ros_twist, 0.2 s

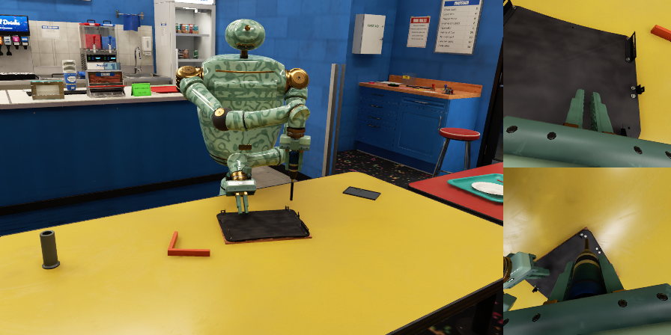R 464 129 196, 2 -1 -100, 33 94 0, 36. L 490 -64 36, 71 1 -71, 2 -100 0, 12. Base. Camera 1896 -332 661, -93 19 -30, 19 98 3

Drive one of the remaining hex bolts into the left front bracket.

right_twist: {linear: {x: 0.000, y: 0.000, z: 0.000}, angular: {x: 0.00, y: 0.00, z: 0.00}}
right_gripper: {position: 0.000}
left_twist: {linear: {x: -0.051, y: 0.071, z: 0.066}, angular: {x: -0.22, y: 0.06, z: 0.17}}
left_gripper: {position: 0.012}
cmd_vel: {linear: {x: 0.000, y: 0.000}, angular: {z: 0.00}}
